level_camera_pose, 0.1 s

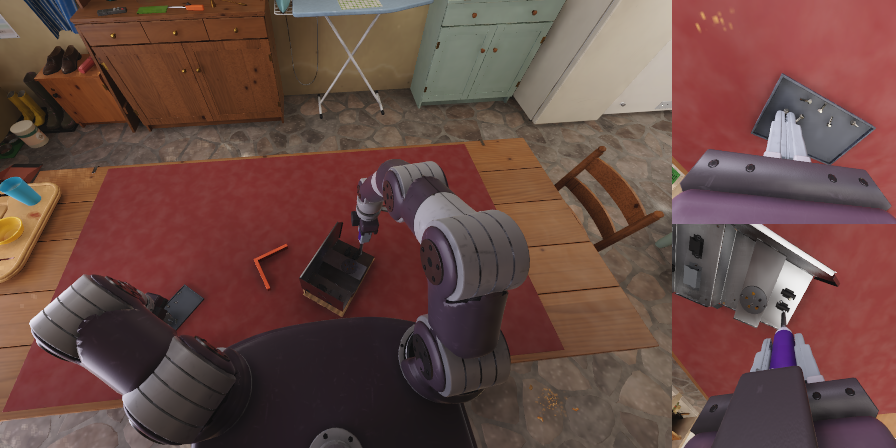R 91 800 472, -1 100 0, -13 -1 99, 31. L -551 965 242, 7 100 -2, 24 0 97, 2. Base. Camera 1741, 0 84 54, 100 0 0
R523700368499600500487499599031 L362741310507600498524500597002 B500500500

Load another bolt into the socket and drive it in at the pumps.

R523697368499600500487500599021 L362741310507600498524500597000
